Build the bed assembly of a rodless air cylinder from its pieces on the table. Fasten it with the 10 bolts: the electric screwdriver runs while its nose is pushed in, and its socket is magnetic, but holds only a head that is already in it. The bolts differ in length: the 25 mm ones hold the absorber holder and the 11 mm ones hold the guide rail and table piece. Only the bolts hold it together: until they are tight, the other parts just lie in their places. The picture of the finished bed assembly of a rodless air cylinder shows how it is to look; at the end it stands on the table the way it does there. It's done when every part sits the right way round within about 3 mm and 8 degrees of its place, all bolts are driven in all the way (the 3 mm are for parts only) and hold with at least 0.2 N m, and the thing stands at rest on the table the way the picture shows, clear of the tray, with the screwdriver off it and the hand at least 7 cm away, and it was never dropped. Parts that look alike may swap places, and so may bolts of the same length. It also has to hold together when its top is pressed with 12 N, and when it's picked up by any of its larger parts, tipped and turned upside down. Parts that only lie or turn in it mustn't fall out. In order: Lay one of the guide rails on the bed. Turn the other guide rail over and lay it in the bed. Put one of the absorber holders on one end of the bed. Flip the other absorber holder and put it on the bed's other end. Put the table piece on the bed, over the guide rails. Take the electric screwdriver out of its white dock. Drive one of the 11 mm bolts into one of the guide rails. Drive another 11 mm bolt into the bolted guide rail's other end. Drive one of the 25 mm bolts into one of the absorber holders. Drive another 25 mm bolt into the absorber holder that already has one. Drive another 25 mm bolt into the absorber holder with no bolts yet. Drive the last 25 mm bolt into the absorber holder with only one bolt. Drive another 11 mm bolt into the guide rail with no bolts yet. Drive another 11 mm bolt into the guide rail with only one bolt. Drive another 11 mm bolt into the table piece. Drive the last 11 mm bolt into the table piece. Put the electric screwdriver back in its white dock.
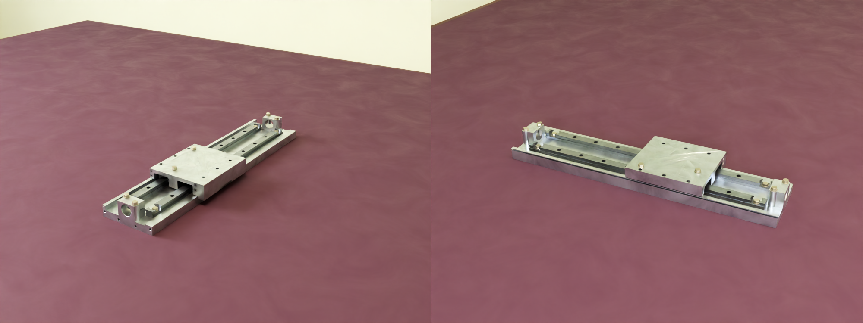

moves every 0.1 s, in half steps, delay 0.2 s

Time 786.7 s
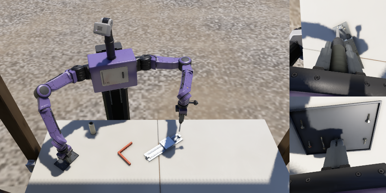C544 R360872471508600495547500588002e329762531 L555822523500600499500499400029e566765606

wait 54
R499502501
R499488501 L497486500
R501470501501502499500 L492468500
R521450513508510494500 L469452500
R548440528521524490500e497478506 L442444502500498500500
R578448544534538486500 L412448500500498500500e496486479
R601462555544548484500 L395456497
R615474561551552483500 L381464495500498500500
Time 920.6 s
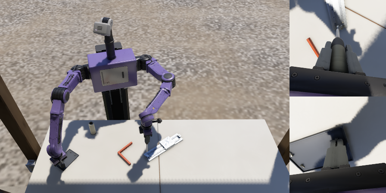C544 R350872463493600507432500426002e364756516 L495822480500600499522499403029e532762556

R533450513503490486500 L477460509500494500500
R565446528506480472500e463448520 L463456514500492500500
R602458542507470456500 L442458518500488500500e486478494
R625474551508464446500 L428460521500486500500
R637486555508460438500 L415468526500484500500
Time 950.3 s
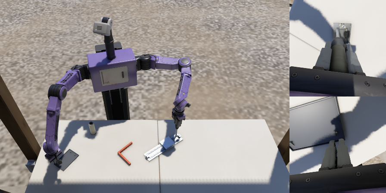C544 R340865468483598514439501421008e360750518 L550836522501600499544499410029e565766603

hold
hold
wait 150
R503504497496500499505 L500502500
R504510496487500493500 L500494500
R507518496476500487497 L500478500e501502504
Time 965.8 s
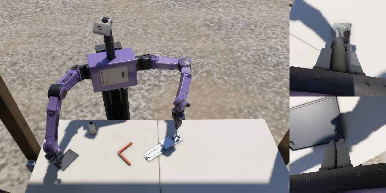C544 R340865468483598513439501421013e360750518 L550836522501600499544499410029e565766603

R508526494465502482500 L501464501
R508526494465500485500 L501448501
R503524497475502489500 L500440500
R501518499 L499452501
R500514497
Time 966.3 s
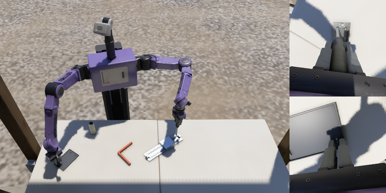C544 R341869467492600495438491422010e354748520 L550829522500600499544499410029e566765604

R501510499
R500508500
hold
hold
L499498499
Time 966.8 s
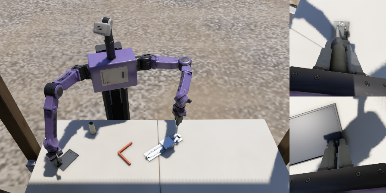C544 R341871467493599493438490422010e354749520 L550826522500600499544499410029e566764604

hold
hold
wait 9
R499502501500498500497
R499502501500498500504
R500504503
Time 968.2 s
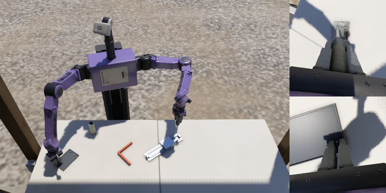C544 R341871467493599492438490422010e354749520 L550826522500600499544499410029e566764604

R500504503503500500500
hold
R500500503
R501496501
R506496503
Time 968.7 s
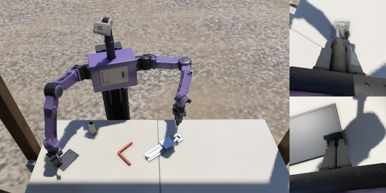C544 R341871466493599492438490422007e354749520 L550826522500600499544499410029e566764604

R510496501
R513498499
R514500497
R511502497
R506504500500500500514
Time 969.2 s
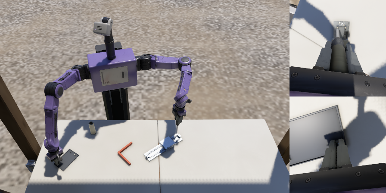C544 R343871466493600493438490422007e355748520 L550826521500600499544499410029e566764604

R503504500500500500503
hold
R500496500
R499492501501500499500
R494486506514502500500
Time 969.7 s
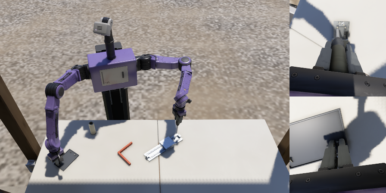C544 R344871466493600493438490422009e356749520 L550826521500600499544499410029e566764604

R490484510527502501500
R490486507527502501500
R494492503517500500503
R499498501507500499503
R499500501503500500503
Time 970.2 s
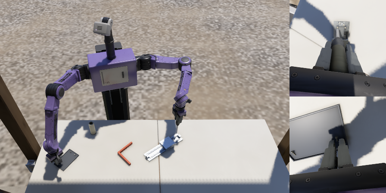C544 R343869467493600506437500422009e356750519 L550826521500600499544499410029e566764604

R499498501500500500496
hold
hold
hold
hold
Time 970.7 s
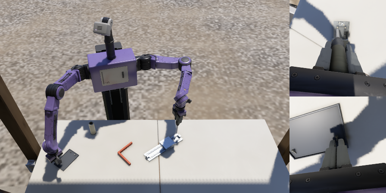C544 R343869467493600506438500422006e356750519 L550826521500600499544499410029e566764604

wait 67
R500504503500504500500
R500508503500510500500
R500514503500510500500
R500514500500508500500
R500514500
R500510500
R499508501
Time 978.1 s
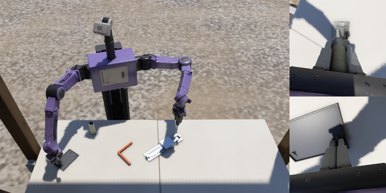C544 R343871468493600507434501425006e356752519 L550826521500600499544499410029e566764604

hold
R499504501
hold
hold
hold
hold
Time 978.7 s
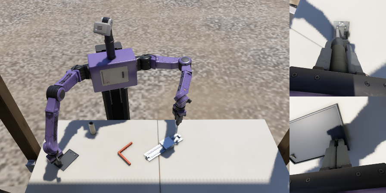C544 R343872468493600506434500425006e356753518 L550826522500600499544499410029e566764604

hold
hold
hold
hold
hold
hold
R499504501501500501494
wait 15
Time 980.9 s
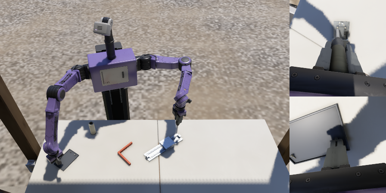C544 R343872468493600507434500425002e357753518 L550826522500600499544499410029e566764604

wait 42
R499500501 L497496500
R499484501e489486506 L494482500
R506464503500498497500 L487466499500498500500
R535450510503492489500 L466454492
R569448521506484477500 L441452489500496500500
R606462532507476465500 L415458483500496500500
R630478539508470455500 L400464479e487482453
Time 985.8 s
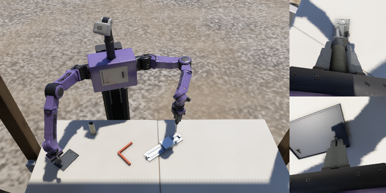C544 R349864470499600508438506422002e354747520 L544819520500600499545499411029e565762602

R644490542507468450500 L390472478500496500500
R649494544506466449500 L385476476500494500500
R650494545503468446500e459522513 L383480476
R649492546500468446500 L381480475500494500500
R650490545498470445500 L380480476500494500500
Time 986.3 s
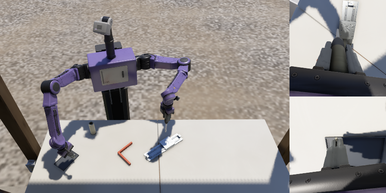C544 R374862477526596514459524412002e349745523 L525814516501600499548499412029e562757591

R649488544496470445500 L380480476499494501500
R649488546494472443500e469554500 L383480476499494501500
R650488548491472443500 L384480475
R649488546489474443500 L384480475500494500500e440476429
R649486544489476443500 L383482476
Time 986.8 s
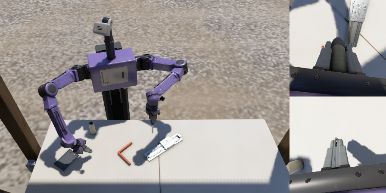C544 R404860486555581520489531406002e343754524 L501811511501600499552499414029e553752577

R646484544486478443500 L384484478500494500500
R644482542486480443500 L385486479
R644482542483482443500 L391492479499496501500e431486442
R643484544483484443500e520598494 L398496480
R640484544482486445500 L407502480499498501500
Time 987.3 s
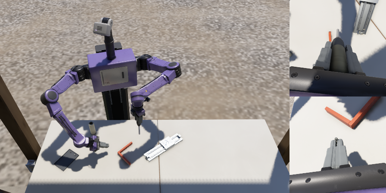C544 R433857495578558525515521403002e343768522 L478808506501600500554499416029e538747564

R632486541483490446500 L417508485
R608486534483494455500 L428508487
R579490525487496465500 L443506492
R547494515 L465504493
hold
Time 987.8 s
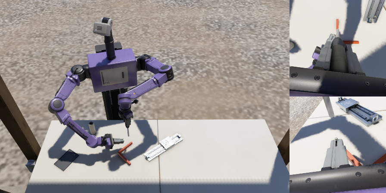C544 R457854503591532526527503404002e349785521 L461809503501600499555499417029e526746556

hold
hold
hold
hold
hold
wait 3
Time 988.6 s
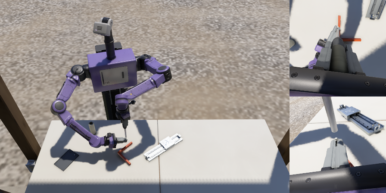C544 R460853504592529526527501404002e350788521 L459810502501600499555499417029e524746555

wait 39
L501504501
L503510503
L506516506
L506518506e510516499
L504518504
L503516503
L500512503
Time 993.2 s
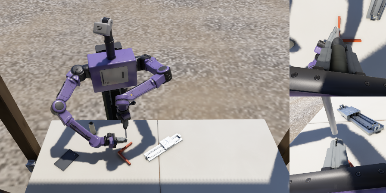C544 R460853504592529526527501404002e351788521 L460812503501600499555499416029e526748555

R500498500 L500508503
L499506501
L500504500
L500504500
hold
